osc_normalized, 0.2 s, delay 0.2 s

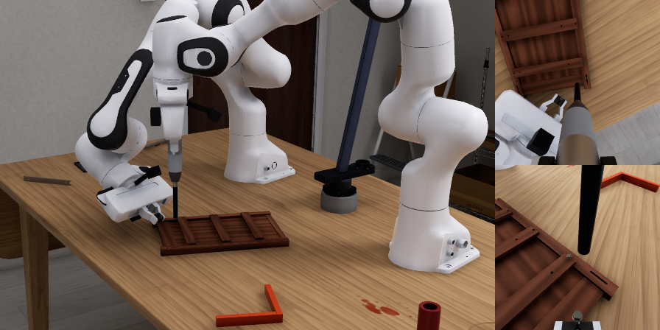R 536 -49 66, -29 81 -50, 94 35 3, 2. L 518 12 266, -1 1 -100, 51 86 0, 32. Camera 1359 1529 774, -54 -78 -31, -83 56 2

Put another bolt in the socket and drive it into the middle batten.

[0.076, -0.041, 0.068, 0.141, 0.041, -0.147, 1.00, 0.093, -0.083, 0.103, -0.006, 0.007, 0.196, 0.99]
